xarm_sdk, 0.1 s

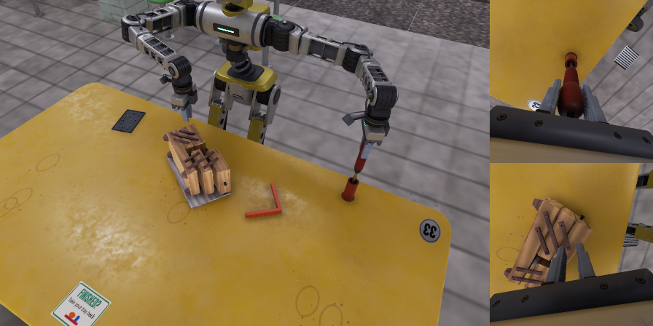R 440 18 209, -1 -1 -100, -98 -17 1, 18. L 345 647 246, 0 0 -100, -94 -34 0, 34. Base. Camera 1208 670 1008, -60 -32 -73, -47 88 0
right.set_servo_cartesian([440.4, 17.6, 209.0, 179.6, -0.3, -80.0])
right.set_gripper_position(138)
left.set_servo_cartesian([345.2, 646.8, 246.3, 179.9, 0.1, -70.1])
left.set_gripper_position(266)
base.move(0.0, 0.0, 0.0)

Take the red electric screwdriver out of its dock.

right.set_servo_cartesian([439.2, 16.6, 210.6, 179.5, -0.3, -80.1])
left.set_servo_cartesian([342.9, 643.1, 285.9, 179.9, 0.1, -70.1])
left.set_gripper_position(3)
base.move(0.0, 0.2, 0.0)
